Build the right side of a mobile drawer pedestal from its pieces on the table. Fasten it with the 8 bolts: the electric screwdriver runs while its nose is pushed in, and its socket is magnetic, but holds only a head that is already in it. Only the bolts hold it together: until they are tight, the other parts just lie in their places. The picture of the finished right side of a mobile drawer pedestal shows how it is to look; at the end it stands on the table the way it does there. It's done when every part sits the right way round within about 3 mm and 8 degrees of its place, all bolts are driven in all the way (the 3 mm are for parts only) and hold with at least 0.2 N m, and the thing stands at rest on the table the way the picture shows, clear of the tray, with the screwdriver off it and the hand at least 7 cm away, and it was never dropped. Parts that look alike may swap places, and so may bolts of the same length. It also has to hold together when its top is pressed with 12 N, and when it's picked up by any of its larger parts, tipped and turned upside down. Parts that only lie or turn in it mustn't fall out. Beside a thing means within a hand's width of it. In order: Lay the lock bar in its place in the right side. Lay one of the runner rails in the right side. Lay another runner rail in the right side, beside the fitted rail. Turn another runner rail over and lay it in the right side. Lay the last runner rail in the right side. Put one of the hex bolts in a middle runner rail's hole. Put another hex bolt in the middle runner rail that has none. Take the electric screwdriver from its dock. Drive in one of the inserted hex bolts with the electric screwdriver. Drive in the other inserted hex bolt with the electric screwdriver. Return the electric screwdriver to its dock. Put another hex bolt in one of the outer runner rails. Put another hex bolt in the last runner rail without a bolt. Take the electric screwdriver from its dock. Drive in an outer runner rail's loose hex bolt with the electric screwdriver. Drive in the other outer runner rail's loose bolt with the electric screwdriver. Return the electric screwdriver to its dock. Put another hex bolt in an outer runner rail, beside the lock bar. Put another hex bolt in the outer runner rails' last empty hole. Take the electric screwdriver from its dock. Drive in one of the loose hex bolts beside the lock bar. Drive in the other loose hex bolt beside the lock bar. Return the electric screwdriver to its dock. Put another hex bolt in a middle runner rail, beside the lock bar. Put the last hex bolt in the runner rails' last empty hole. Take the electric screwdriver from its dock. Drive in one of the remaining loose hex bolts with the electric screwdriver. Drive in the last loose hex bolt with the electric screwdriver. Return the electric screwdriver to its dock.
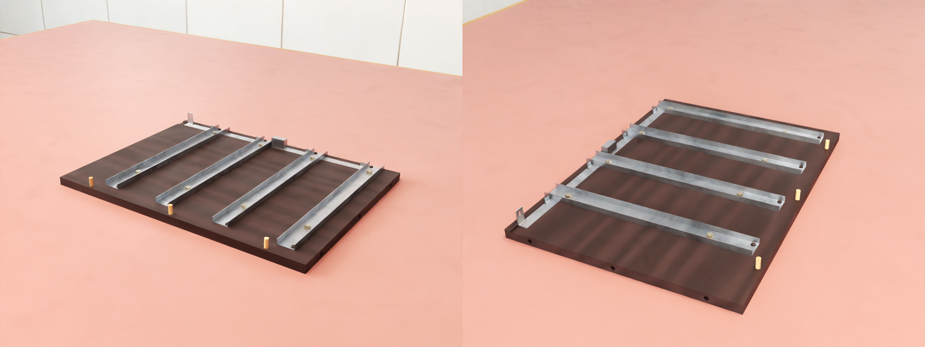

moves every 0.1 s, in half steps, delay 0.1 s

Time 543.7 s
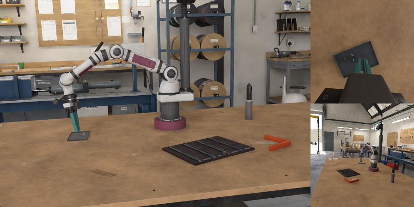C511 R400607642517598495468501405006

R554490452498464493500
R557494451496464492500
R556494453496464492500
R557494455497462490500
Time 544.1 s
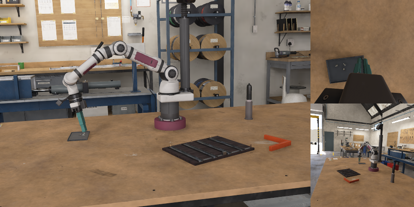C511 R414605631523597500498500400006

R557494457495464490500
R556494459495464492500
R555494461495464492500
R556494463493464489500
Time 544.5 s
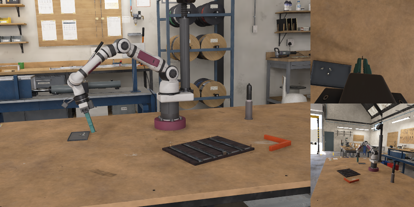C511 R427604623528596504526497403006

R556496465493464489500
R554496464493464489500
R556496465493464489500
R555496467492466488500
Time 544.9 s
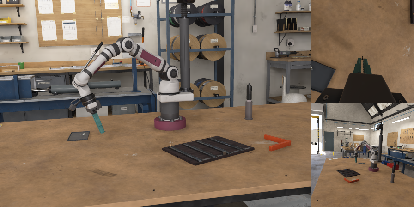C511 R439603616533594508551490414006

R554496469492466488500
R554496471492466486500
R554496471490466486500
R553496473490466488500
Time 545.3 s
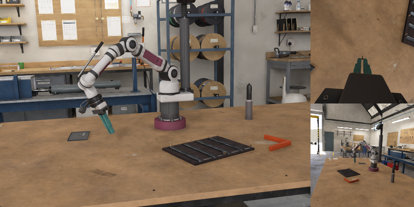C511 R450602610538592512568481429006

R553496473490466488500
R552496475490466488500
R552498475488468485500
R552498475488468485500
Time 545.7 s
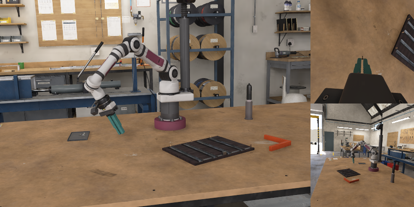C511 R463601604544588516582467454006

R554498475488468485500
R553498477488468485500
R551498478487468484500
R553498479487470484500
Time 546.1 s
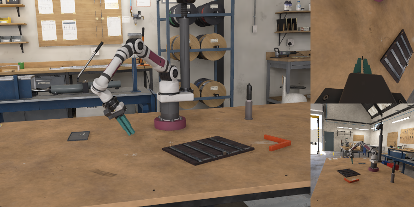C511 R474600600549585520587455479006

R553498477486470486500
R553498479485470484500
R553500479485470484500
R553500479485470484500
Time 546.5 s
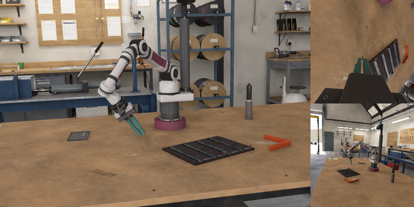C511 R486600595553581523583444504006

R554500480485470484500
R554500480483472483500
R554500482483472483500
R554500482484472481500
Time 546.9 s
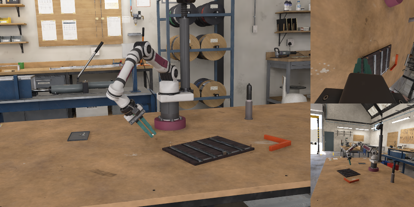C511 R496600592557578525574438526006

R554500480484472481500
R556500480481472482500
R558500483481474482500
R558500483482474480500
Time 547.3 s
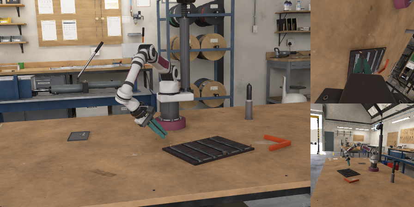C511 R508600588561574529556434549006

R558502483482474480500
R559502484482476480500
R561502484480476480500
R561502484480476480500
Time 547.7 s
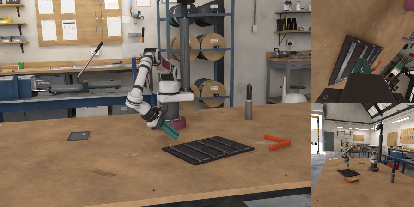C511 R521600585566568532535435568006

R561502484480476480500
R563504485480476480500
R564502488480478480500
R566502488478478479500
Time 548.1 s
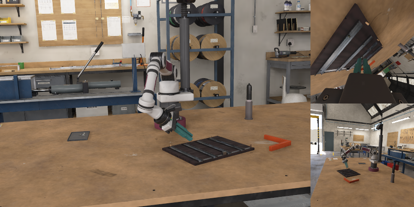C511 R537601581570562535508444583006

R566504488478478479500
R568504489478480479500
R570504490478480479500
R571504492478480479500
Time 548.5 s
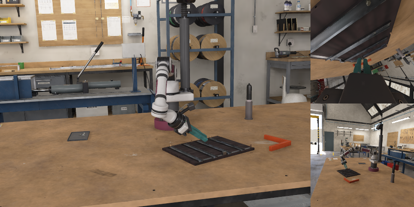C511 R552602579573557538485459590006

R573504493477480476500
R573504493477482476500
R575506494477482476500
R576506496476482478500
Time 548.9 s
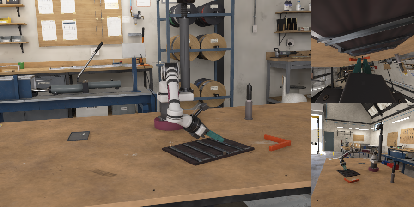C511 R566603578576551540468476592006

R571508499478484479500
R560510499481488482500
R543516499488494487500
R524520498494496493500
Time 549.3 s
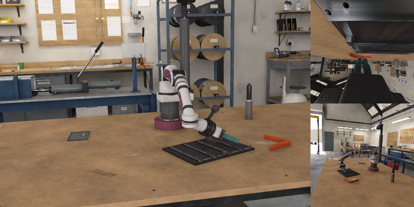C511 R581605578578546542455496589006

R511520498497498497500
R503514499
R498508499
hold
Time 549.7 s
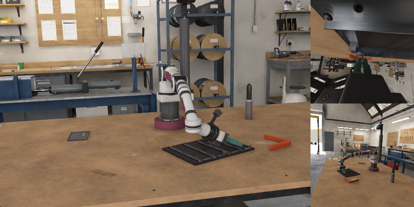C511 R583609578579545542454499589006

R500500500
hold
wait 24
R500502500499500504500
R500504500
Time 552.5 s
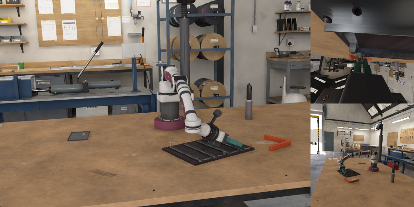C511 R583610578578546541454498589006

R500504500
R500504500
R500506500
hold
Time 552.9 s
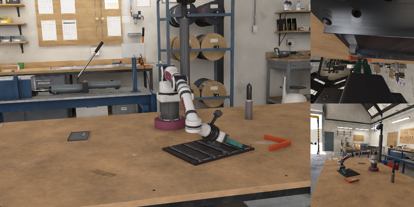C511 R583611578578547541454498589006

R500504500
hold
hold
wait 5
R500502500499500502500
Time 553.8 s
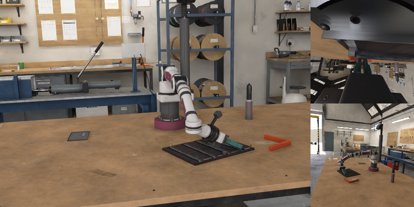C511 R583611578578547541454498589006

R500502500499500504500
R500502500
R501502498
R500504500
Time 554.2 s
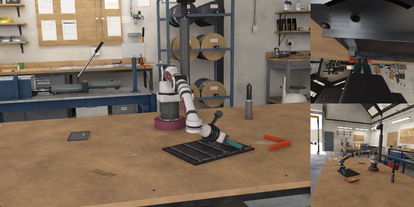C511 R583612578577548541454498589006

hold
hold
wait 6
R500498500
R500498500498500499500
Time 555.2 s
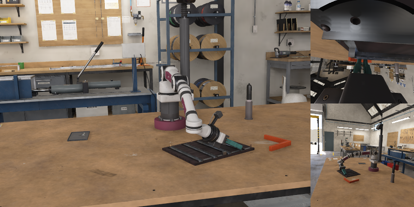C511 R583612578577548541454498589006

R500498500497500497500
R499500502500500496500
R499502502
hold
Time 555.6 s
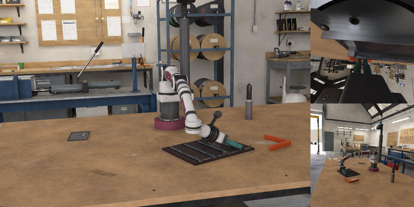C511 R583611578578547541454500589006

R500504500
hold
hold
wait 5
R500502500504500500500
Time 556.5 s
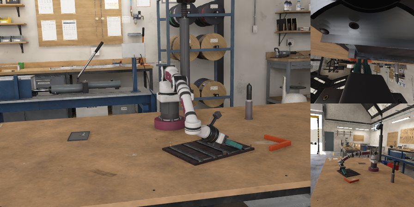C511 R583612578579546540454500589006

R501502498505500498500
R500500500
R500500500500500500514
R500500500502500501505
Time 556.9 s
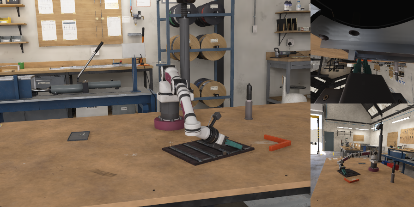C511 R583612578579545542454499589006

hold
hold
hold
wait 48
R500488500
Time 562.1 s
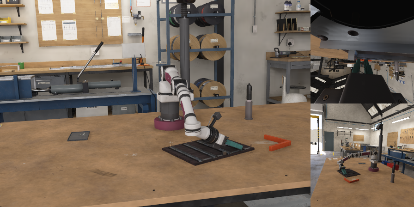C511 R583612578579544542454498589011

R500476500
R496466499502504501500
R490462498508510501500
R479472499515516499500
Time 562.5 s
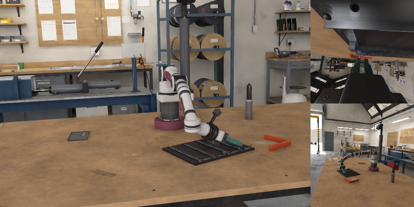C511 R582607578580544541456497590011

R471484498522522499500
R467490496525526501500
R465494496525528501500
R465496496525528501500
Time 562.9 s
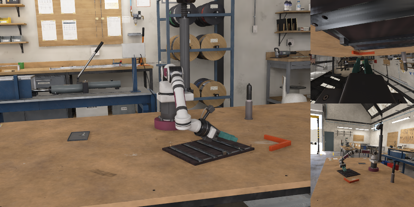C511 R577602577586539534471484594011

R467496496525528501500
R467494496523526500500
R467496498523526502500
R467496498523528502500
